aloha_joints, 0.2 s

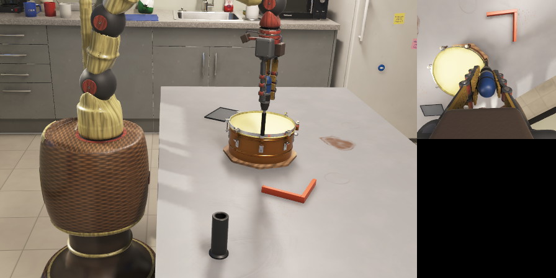R joints 23 13 12 84 -1 71 12, 575 -229 258, 1 -1 -100, -57 -82 0, 30. Torso joints 56. Base. Camera 264 -1623 694, 9 92 -39, 100 -8 3
[0.395, 0.229, 0.203, 1.464, -0.011, 1.241, 0.218, 0.23, 0.056, 0.000, 0.000, 0.000]

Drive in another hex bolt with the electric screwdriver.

[0.397, 0.232, 0.207, 1.466, -0.005, 1.237, 0.216, 0.00, 0.055, 0.000, 0.000, 0.000]
